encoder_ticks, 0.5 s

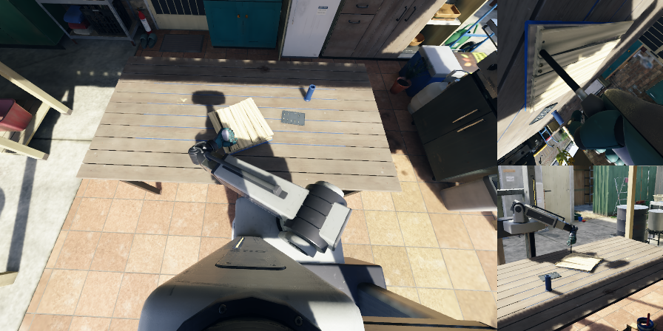R joints -57 65 61 -73 -94 13, 449 236 143, 17 -98 -5, 93 18 -33, 0, tips 36 65 102, 18 32 74, 5 29 74, -9 26 69, -20 27 69. Torso joints 690. Base. Camera 9 174 884, 36 1 -93, 3 -100 0
1401,2793,61,1222,974,2193,0,36,65,102,18,32,74,5,29,74,-9,26,69,-20,27,69,690,0,0,2048

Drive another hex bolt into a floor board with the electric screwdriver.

1399,2790,60,1214,973,2202,0,34,69,100,19,31,73,5,29,73,-9,28,52,-18,29,48,690,0,0,2048
